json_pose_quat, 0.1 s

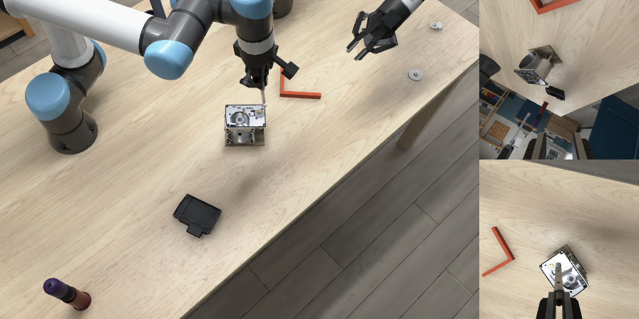R 469 -24 332, 2 14 -99, 26 -96 -13, 6. L 524 280 262, -5 -84 -53, 88 22 -43, 24. Camera 916 -481 1163, -34 30 -89, 66 75 0
{"right": {"position": [0.469, -0.024, 0.332], "rotation": [0.066, -0.989, -0.128, -0.018], "gripper": 0.006}, "left": {"position": [0.524, 0.280, 0.262], "rotation": [0.227, 0.457, 0.747, -0.426], "gripper": 0.024}}

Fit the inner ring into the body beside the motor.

{"right": {"position": [0.451, -0.030, 0.318], "rotation": [0.050, -0.999, 0.014, -0.006], "gripper": 0.000}, "left": {"position": [0.523, 0.325, 0.254], "rotation": [0.178, 0.405, 0.804, -0.397]}}
